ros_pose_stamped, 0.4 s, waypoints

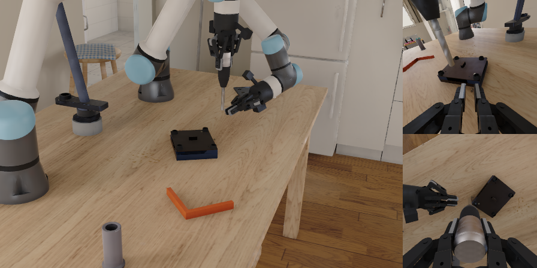R 450 96 274, 0 0 -100, -40 -92 0, 37. L 468 164 93, -55 -78 -30, -76 62 -20, 14. Camera 890 -1310 658, -31 86 -39, 94 35 2
right_pose: {position: {x: 0.4501, y: 0.0957, z: 0.2739}, orientation: {x: 0.979, y: -0.204, z: -0.001, w: 0.001}}
right_gripper: {position: 0.0373}
left_pose: {position: {x: 0.4678, y: 0.1645, z: 0.0930}, orientation: {x: 0.293, y: -0.752, z: 0.326, w: 0.493}}
left_gripper: {position: 0.0140}

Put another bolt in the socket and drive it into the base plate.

right_pose: {position: {x: 0.4794, y: 0.0346, z: 0.2899}, orientation: {x: 0.979, y: -0.205, z: -0.001, w: 0.003}}
right_gripper: {position: 0.0276}
left_pose: {position: {x: 0.4628, y: 0.1542, z: 0.0913}, orientation: {x: 0.012, y: -0.862, z: 0.347, w: 0.369}}
